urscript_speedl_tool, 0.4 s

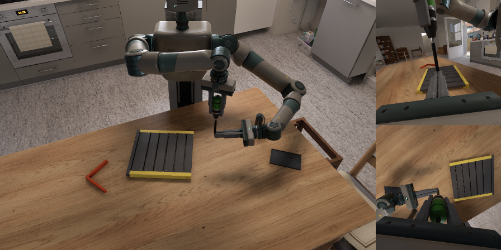R 108 803 879, 0 100 0, -93 0 38, 37. L 118 951 880, -99 11 4, 4 0 100, 1. Base. Camera 1114, -1 71 71, 100 2 0

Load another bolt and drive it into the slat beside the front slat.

speedl(in_tool([0.000, 0.000, 0.000, 0.00, 0.00, 0.00]), a=5) # right
rq_move(202) # right
speedl(in_tool([-0.004, 0.001, -0.003, 0.00, 0.00, 0.00]), a=5) # left
rq_move(223) # left
set_base([0.000, 0.000, 0.000])
